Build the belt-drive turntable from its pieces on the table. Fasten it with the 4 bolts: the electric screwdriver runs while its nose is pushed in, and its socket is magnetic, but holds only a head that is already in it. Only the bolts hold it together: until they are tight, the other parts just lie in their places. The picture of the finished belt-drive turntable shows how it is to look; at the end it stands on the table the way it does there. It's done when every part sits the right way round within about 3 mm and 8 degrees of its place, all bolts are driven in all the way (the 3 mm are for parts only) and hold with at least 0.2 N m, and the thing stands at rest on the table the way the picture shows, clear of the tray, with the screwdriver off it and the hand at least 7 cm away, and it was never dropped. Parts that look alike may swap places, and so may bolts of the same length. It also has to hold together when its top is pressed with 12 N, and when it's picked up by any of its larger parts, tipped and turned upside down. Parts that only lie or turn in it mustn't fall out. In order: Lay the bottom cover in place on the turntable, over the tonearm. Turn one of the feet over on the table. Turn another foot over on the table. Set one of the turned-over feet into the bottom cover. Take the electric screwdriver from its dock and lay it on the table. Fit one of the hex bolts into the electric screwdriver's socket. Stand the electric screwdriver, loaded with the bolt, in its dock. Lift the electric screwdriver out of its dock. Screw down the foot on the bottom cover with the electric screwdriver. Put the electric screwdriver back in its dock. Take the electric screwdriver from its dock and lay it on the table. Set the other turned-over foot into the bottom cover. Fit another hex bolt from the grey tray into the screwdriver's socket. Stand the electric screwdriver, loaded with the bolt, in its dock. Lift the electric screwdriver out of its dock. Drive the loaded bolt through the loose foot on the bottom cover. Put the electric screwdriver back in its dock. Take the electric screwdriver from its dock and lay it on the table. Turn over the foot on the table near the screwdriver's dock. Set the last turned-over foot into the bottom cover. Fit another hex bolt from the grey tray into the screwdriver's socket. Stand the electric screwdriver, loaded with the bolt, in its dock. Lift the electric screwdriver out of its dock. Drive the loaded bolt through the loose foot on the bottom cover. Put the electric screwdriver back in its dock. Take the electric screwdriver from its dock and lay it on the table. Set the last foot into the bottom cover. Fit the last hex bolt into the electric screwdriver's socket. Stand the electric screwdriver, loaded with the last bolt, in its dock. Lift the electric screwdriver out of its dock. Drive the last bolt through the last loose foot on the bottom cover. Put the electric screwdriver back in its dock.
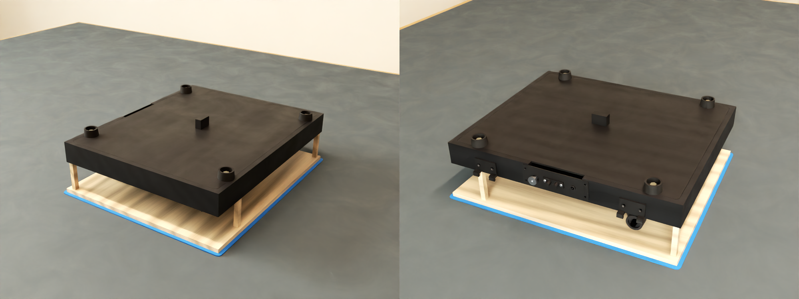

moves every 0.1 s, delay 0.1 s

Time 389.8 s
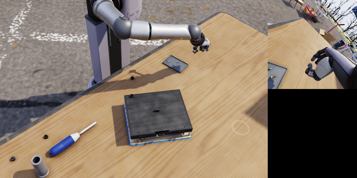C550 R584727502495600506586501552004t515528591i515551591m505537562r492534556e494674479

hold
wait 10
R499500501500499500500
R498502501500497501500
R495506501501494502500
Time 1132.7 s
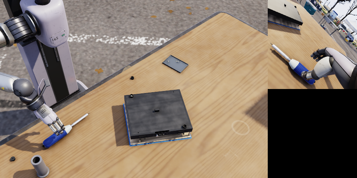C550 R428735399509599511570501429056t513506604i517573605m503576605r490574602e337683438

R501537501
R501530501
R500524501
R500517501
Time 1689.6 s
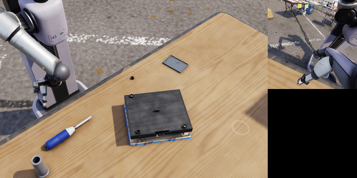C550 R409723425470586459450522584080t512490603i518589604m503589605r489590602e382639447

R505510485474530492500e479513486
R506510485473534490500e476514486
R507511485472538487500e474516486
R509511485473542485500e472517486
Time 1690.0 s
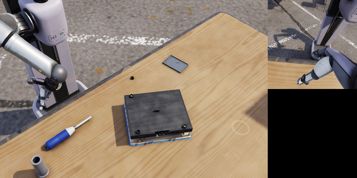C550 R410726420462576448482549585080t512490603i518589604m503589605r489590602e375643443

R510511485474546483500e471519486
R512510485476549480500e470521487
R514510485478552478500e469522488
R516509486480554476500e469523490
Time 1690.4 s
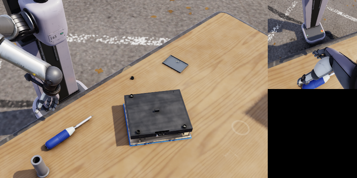C550 R413729415450571450532569565080t512490603i518589604m503589605r489590602e367649439

R517507485484556475500e469524491
R519505485487556473500e469525493
R520502484490556471500e469525494
R520500484493554470500e470525496
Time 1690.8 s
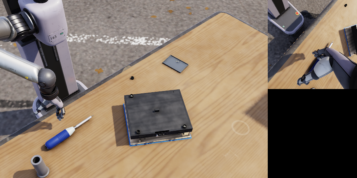C550 R418732410447579469576561522080t512490603i518589604m503589605r489590602e358656436

R519498483496552470500e471525497
R518495483499550470500e472524499
R517493482501547470500
R515491483503543471500e476522502
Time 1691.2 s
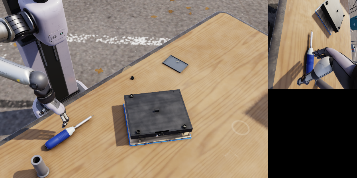C550 R424731406463593491591534474080t512490603i518589604m503589605r489590602e350663435

R513489483504539472500
R511488485505535474500e479521503
R509488486505530477500
R507489488505525480500
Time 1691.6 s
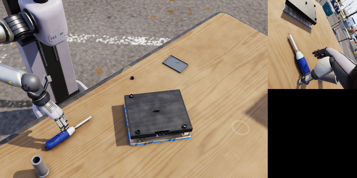C550 R428728401490599505580511442080t512490603i518589604m503589605r489590602e344669436

R505491490504520483500
R504492492504516487500
R503494494502511490500
R502496496502507494500
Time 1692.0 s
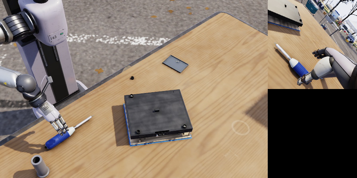C550 R430726398507599510569503428080t512490603i518589604m503589605r489590602e341671437

hold
hold
R500499501
hold
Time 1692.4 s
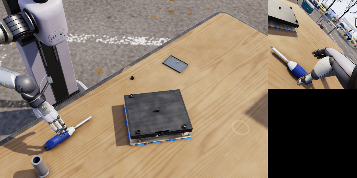C550 R430726398510599511567501425080t512490603i518589604m503589605r489590602e340672437

hold
hold
hold
hold
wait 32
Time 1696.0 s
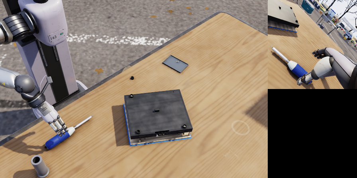C550 R430726398510599511567501425080t512490603i518589604m503589605r489590602e340672437

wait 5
R501501501t500511501i500494501m500493500r500493500
R501507501t500516501i500488501m500487500r500487500
R501516501t500514501i500487500m500487500r500488500e501506497
R501527501t500506500i500490500m500494500r500495500
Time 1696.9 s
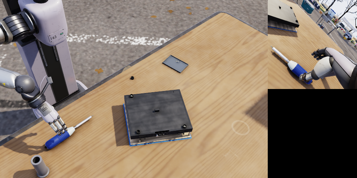C550 R430727398510599511567501426062t513503604i518578605m503578605r489579602e340672437

R501536500t500503500m500495500r500495500
R501542500t500505500m500498500r500496500
R501543500499501501500t500501500m500497500
R501539501
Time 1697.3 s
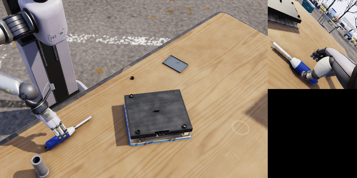C550 R431739397510599511567502425053t513508604i518573605m503574605r490574602e342674435

R501533502r500499500
R501526502500500500500
R501520502
hold
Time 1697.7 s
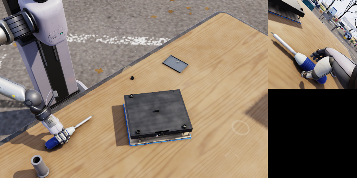C550 R431748398509599511566502425054t513506604i518572605m503573605r490573602e345676433

R500507501
R500502501
Rt500506500i500495500m500495500r500495500
hold
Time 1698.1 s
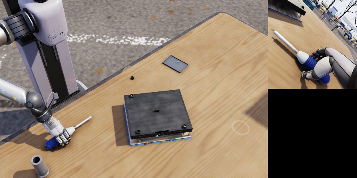C550 R431750398510599511566502425051t513507604i518571605m503572605r490572602e346676433

Ri500495500m500495500r500495500
Rt500504500i500495500m500495500r500495500
Rt500501500i500499500m500499500
Rt500506500i500497500m500499500r500497500
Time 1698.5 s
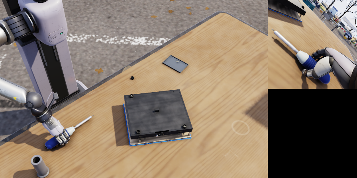C550 R431750398510599511566502425040t513513604i518565605m503566605r490565602e346676433

Rt501513498i500493499m500497499
Rt501518497i500490498m500495499
Rt501511498i500494499r500495500
Rt501512497i500491498m500496499
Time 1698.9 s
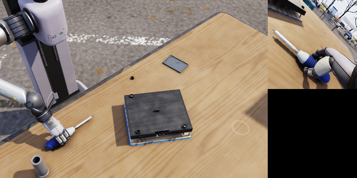C550 R431750398509599511566502425031t513519604i518563605m503563604r490564602e346676433

Rm500497500r500498500
Rt501515496i499489498m500495499r500498499
Rm500495500
hold
Ri500490498
hold
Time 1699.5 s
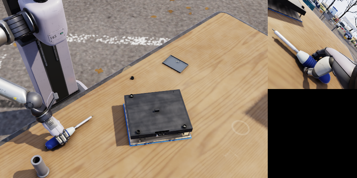C550 R431750398510599511566502425030t513519604i517562605m503562605r489563602e346676433

hold
hold
hold
hold
Rr500499500
hold
hold
Rr500498500
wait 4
Rm500495498
hold
hold
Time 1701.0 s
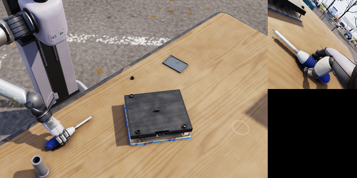C550 R431750398509599511566502425030t513519604i518562605m503562605r489563602e346676433

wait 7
Rt500515496
hold
hold
Rt501515497
hold
hold
Rm501496499
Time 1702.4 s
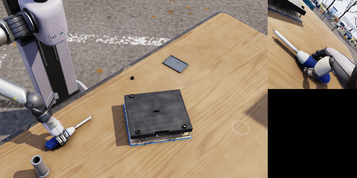C550 R431750398510599511566502425030t513519604i518562605m504562605r489563602e346676433

Ri500491498
hold
hold
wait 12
Rr501498499
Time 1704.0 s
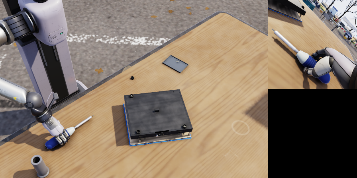C550 R431750398510599511566502425030t513519604i518561605m504562605r490562602e346676433

hold
Rt501516496
Rr500499500
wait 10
Rt502516496
hold
hold
hold
hold
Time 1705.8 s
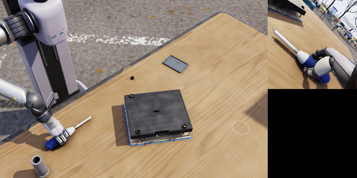C550 R431750398510599511566502425030t513519604i518561605m504562605r490563602e346676433

R501497501
R501490501
R501480501
R501466501499500501500
R501452501498500502500
R501440500495500505500t501516496e492487507
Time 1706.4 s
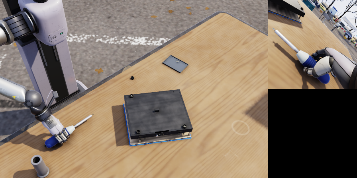C550 R431745398509599510566502425030t514519604i518562605m504562605r490563602e344674434

R501432499492500509500
R501429498489500513500
R501430497486500517500
R501433497484500520500
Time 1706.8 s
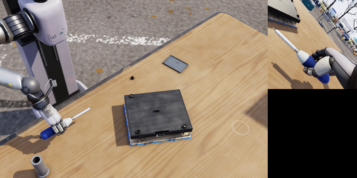C550 R431725396500600502566501425030t514519604i518562605m504562605r490563602e344667436

R500438496483501521500
R500445495482501521500
R499452494482501521500
R499459492483501521500e526472508
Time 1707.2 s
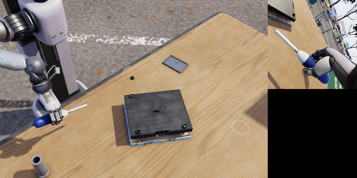C550 R430708394479597485565502424030t514519604i518562605m504562605r490562602e351656438

R498466491483501521500t500516496
R498471489483501521500
R497475488482500521500
R497477488482500521500
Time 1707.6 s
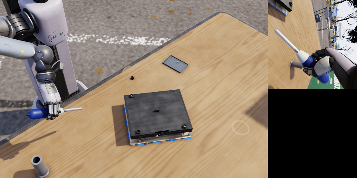C550 R429697390459586469564502423030t514519604i518562605m504562605r490562602e359649440

R496478487482500521500
R496478487483501521500
R496478487483501521500e523488506
R495480484483501521500
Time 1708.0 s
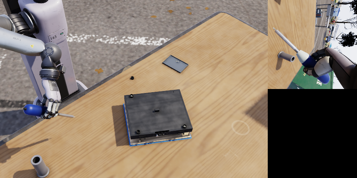C550 R427691386442568454563502423030t514519604i518562605m504562605r490562602e366644443

R494483480483500521500
R490487474483500520500
R488491469483500519500
R486495466484500518500
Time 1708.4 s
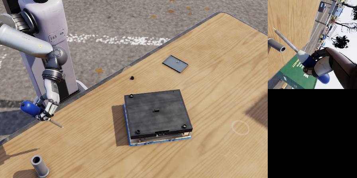C550 R425685379430545445562502422030t514519604i518562605m504562605r490562602e372642444

R486498465486500516500e513508493
R487500467488500514500t499516496
R489501470490501512500
R490501476492500510500
